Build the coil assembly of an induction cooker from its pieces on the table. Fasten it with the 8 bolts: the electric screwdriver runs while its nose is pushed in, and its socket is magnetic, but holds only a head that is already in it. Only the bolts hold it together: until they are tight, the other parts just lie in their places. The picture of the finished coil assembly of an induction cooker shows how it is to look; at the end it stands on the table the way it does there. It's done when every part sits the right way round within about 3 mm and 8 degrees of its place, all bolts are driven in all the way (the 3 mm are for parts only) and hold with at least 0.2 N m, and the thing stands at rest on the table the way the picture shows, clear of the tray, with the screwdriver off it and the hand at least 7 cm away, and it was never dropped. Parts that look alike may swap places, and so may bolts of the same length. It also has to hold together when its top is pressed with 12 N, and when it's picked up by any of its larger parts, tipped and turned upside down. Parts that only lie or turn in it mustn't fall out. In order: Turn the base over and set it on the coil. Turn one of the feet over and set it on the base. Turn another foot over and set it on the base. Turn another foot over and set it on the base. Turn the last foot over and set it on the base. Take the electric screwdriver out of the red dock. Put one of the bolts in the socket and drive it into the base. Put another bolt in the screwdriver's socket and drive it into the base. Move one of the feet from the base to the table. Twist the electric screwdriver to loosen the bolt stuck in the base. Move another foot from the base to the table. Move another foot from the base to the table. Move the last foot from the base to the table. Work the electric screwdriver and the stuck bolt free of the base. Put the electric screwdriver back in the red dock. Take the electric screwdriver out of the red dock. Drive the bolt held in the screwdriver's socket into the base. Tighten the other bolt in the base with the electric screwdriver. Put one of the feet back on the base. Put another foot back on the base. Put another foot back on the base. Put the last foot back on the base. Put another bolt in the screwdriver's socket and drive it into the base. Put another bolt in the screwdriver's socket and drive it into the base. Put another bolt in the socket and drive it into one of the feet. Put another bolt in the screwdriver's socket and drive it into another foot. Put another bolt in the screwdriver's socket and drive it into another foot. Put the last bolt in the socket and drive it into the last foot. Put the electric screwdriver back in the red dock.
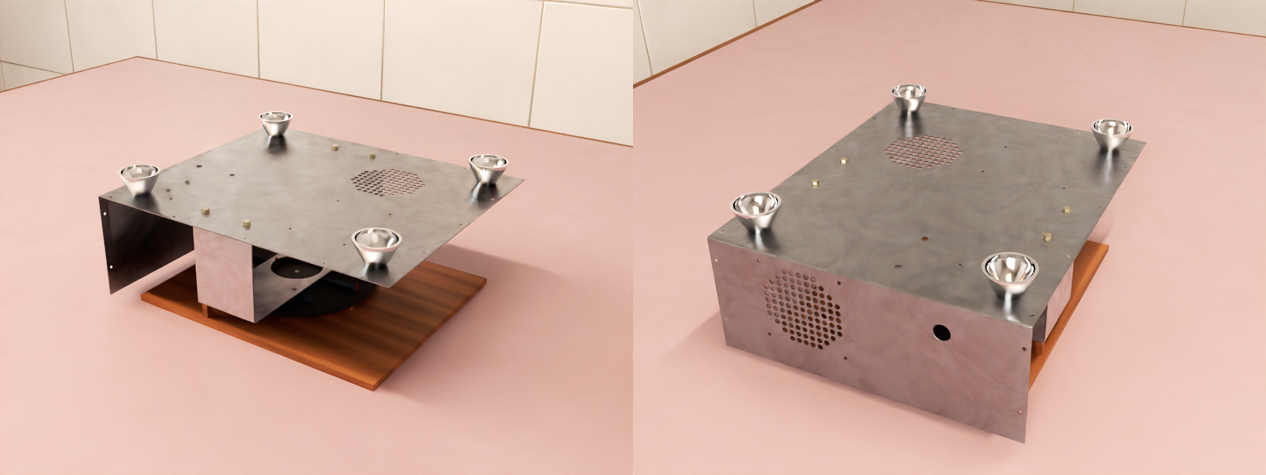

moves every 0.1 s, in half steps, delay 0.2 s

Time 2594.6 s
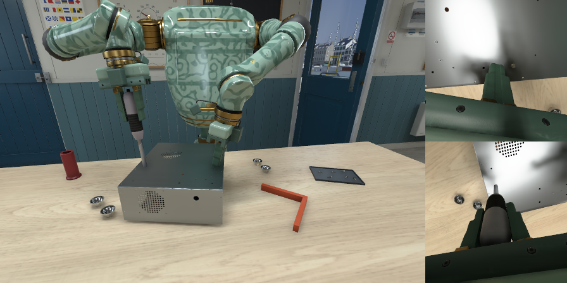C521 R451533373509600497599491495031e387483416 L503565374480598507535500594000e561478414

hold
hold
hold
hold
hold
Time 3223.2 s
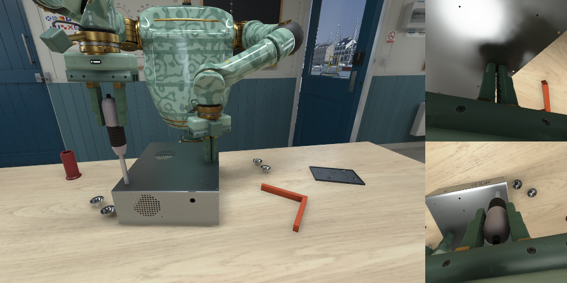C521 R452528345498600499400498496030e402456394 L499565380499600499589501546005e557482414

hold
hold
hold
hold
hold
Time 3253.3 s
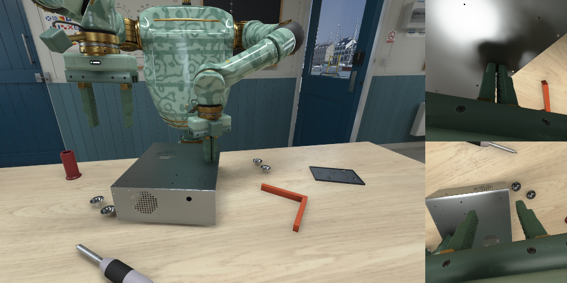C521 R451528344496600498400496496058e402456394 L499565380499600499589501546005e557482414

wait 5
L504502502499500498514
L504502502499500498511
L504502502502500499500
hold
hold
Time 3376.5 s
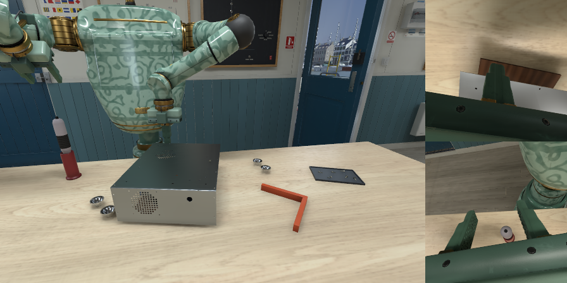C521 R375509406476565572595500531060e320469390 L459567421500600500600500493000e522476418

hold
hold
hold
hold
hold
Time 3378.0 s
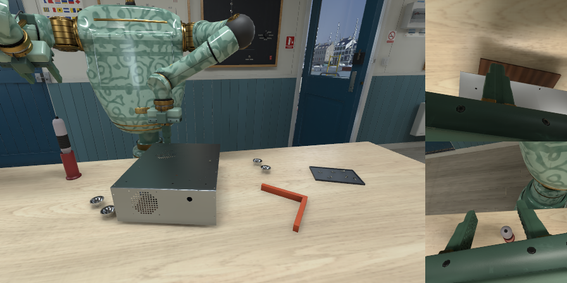C521 R375509406476565572595500531060e320469390 L459567421500600500600500493000e522476418

hold
hold
hold
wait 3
L499496503
L501492506
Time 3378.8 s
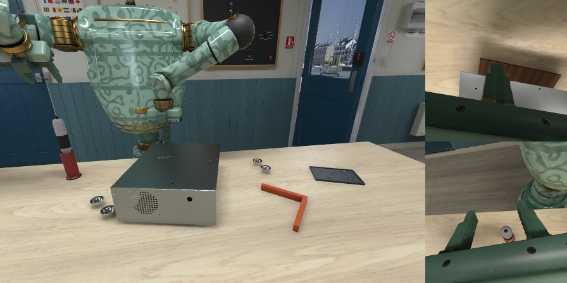C521 R375509406476565572595500531060e320469390 L459567421500600500600500493000e522476418

L502478508
L504466502
L509460495
L516462488
L529464478
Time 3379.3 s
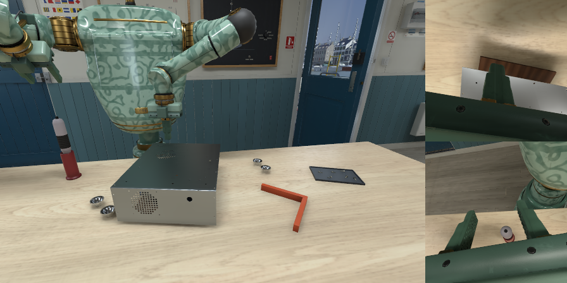C521 R375509405476565572595500531060e320469390 L460560421500600499600500493000e524471419

L540466469
L545466466
L544466464
L544466464
L545468466
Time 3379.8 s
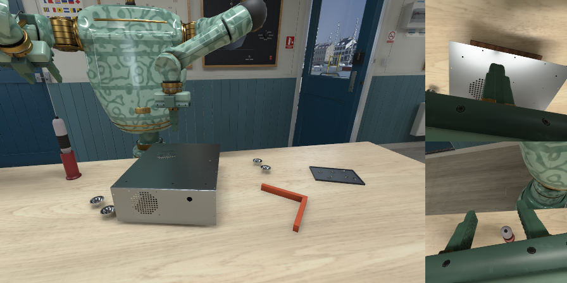C521 R375509406476565572595500531060e320469390 L470551413499600499600501493000e533462427

L537472473
L525480480
L512488488
hold
hold
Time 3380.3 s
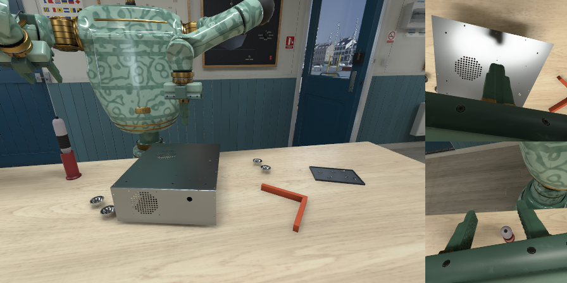C521 R375509406476565572595500531060e320469390 L479545406499600500600501493000e539458433

hold
hold
hold
hold
hold
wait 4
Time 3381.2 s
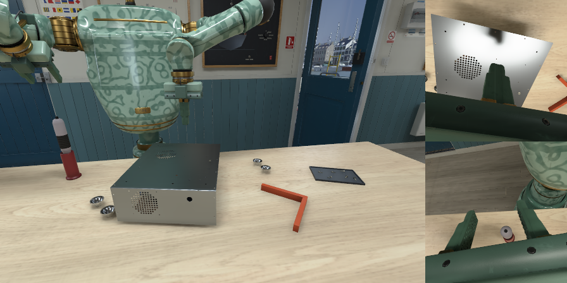C521 R375509405476565572595500531060e320469390 L479545406500600500600500493000e538458433

hold
hold
hold
hold
hold
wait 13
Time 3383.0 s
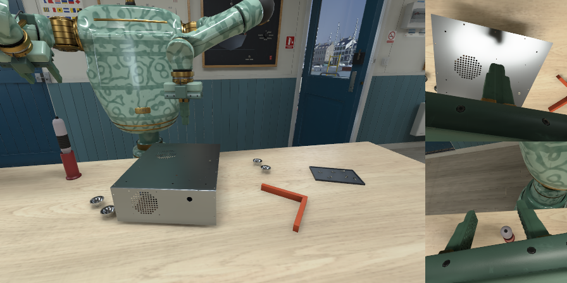C521 R375509405476565572595500531060e320469390 L479545406500600500600500493000e538458433

B496501498
B485503489
L500498504 B471506479
B460508472
B458509470
B464507474
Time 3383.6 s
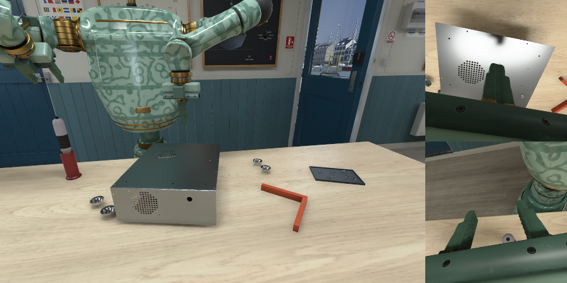C521 R371509416479564574596500527060e314469408 L475545413500600500599500489000e535458438

B476504483
hold
hold
hold
hold
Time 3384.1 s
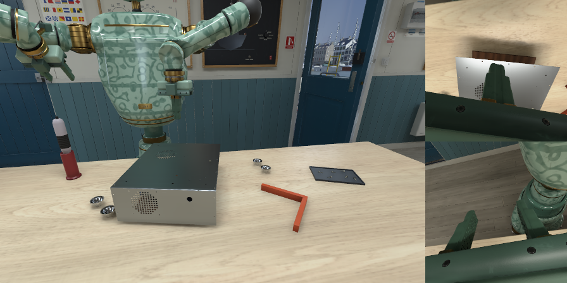C521 R366509434484565574598500521060e309469425 L469545423500600499598500482000e531458443

hold
hold
hold
hold
hold
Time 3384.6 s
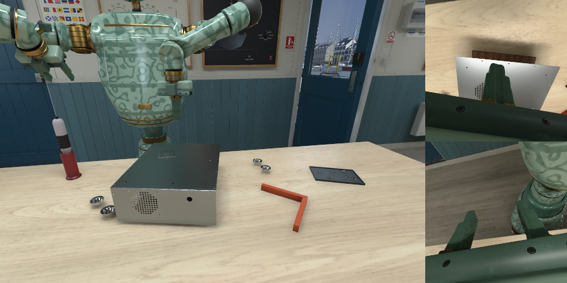C521 R366509434484565575598500521060e309469425 L469545423500600500598500482000e531458443

hold
hold
hold
hold
hold
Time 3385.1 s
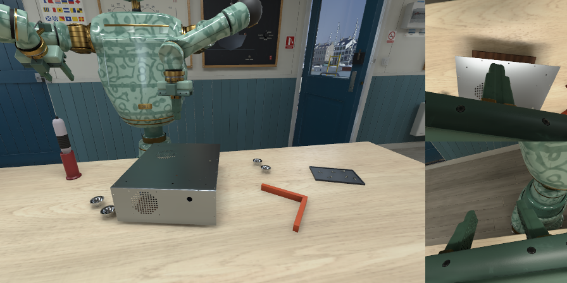C521 R366509434484565575598500521060e309469425 L469545423500600500598500482000e531458443

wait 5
R500500500
R502502496495500499500
R503506489489500497500
R509514476480500498500
R513520464473502498500
R514526454467502496500
R513528452464502494500
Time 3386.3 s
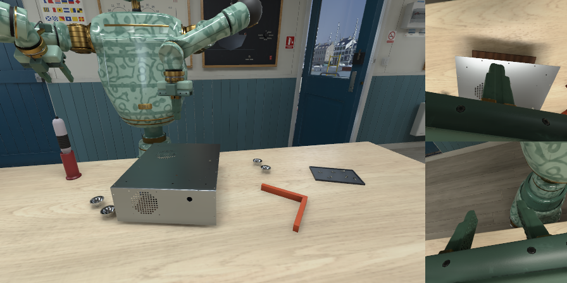C521 R368512428486575565598501520060e310468424 L469545423500600500598500482000e531458443

R516526453462502495500
R519526454462502495500
R520526451463500492500
R518524452463500492500
R515524456464502494500
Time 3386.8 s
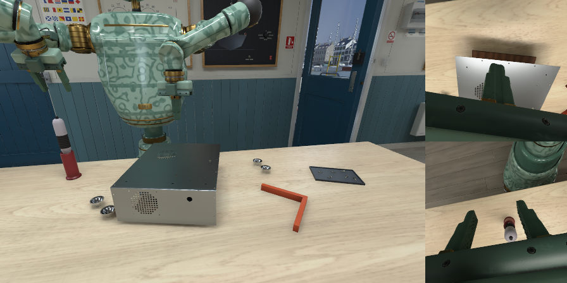C521 R373520415492593535598502518060e310470424 L469545423500600500598500482000e531458443

R513528460464504494500
R510534466466502494500
R508540474472502496500
R505538485484502496500
R502528496
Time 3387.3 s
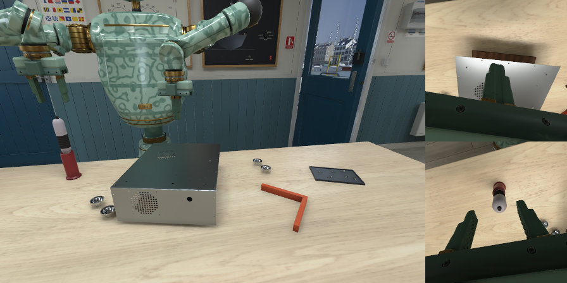C521 R376529404497600505599502516060e309474425 L469545423500600500598500482000e531458443

R500514500
hold
R499500503
hold
hold
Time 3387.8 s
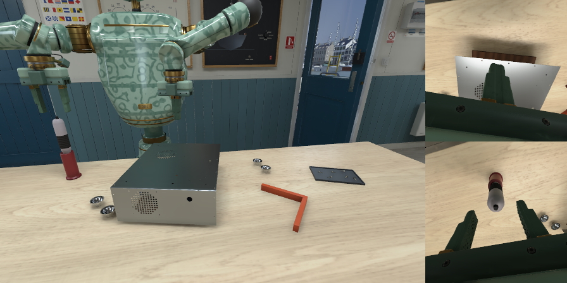C521 R377533404498600503599501515060e309476425 L469545423500600500598500482000e531458443

hold
hold
hold
hold
hold
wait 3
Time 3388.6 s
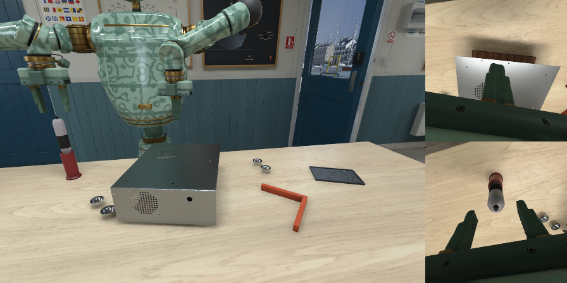C521 R376533404498600503599501515060e309476425 L469545423500600500598500482000e531458443

hold
hold
hold
hold
hold
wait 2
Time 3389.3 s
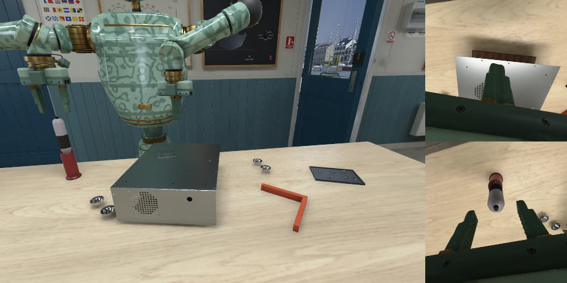C521 R377533404498600503599501515060e309476425 L469545423500600500598500482000e531458443

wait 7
R500504500
R497512499498498501500
R497526499
R497540499
R499548498
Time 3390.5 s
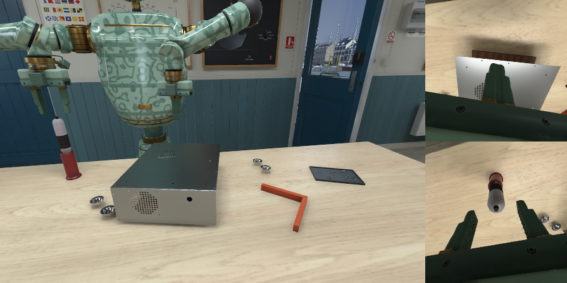C521 R376536404498600502599502516060e309477425 L469545423500600500598500482000e531458443

R500550500
R501548502
R499548503
R498542501
R500530500
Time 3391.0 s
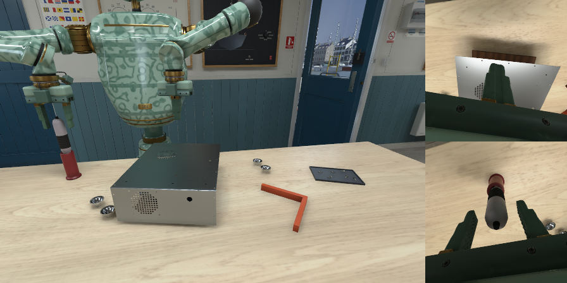C521 R376550403498600502599502516060e310484426 L469545423500600500598500482000e531458443

R501516502
R500506500
R500500500500500500460
R500498500500500500460
R501498502500500500460
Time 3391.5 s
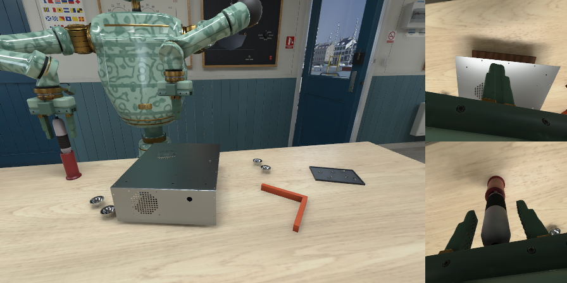C521 R376555403498600502599502516060e310486426 L469545423500600500598500482000e531458443

R501500502500500500469
hold
hold
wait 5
Re498520508
hold
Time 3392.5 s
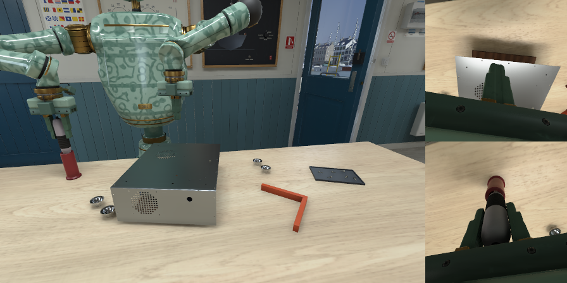C521 R376554403498600502599502516032e310486426 L469545423500600500598500482000e531458443

hold
hold
hold
hold
hold
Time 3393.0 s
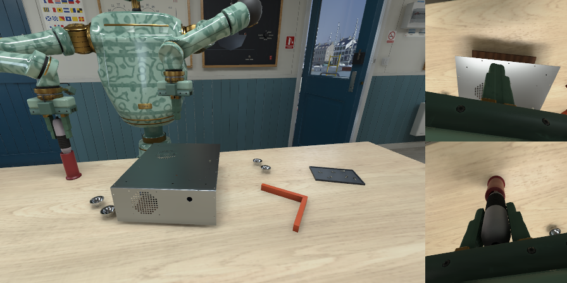C521 R376554403498600502599502516032e310488427 L469545423500600500598500482000e531458443

hold
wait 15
R500492500 L500492500
R500480500 L500482500
R498460501 L500476500
R495436503 L500474500
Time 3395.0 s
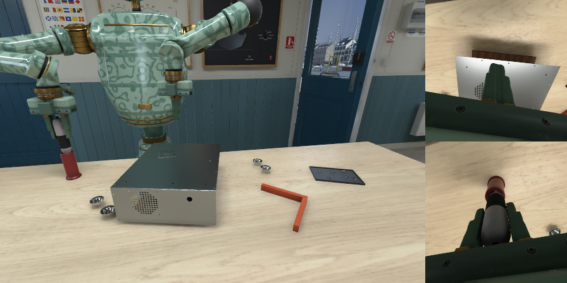C521 R376553403498600502599502516032e310488427 L469543423500600500598500482000e531457444

R497424502 L500480500
R500422500
R503426501
R503426501
R501436502
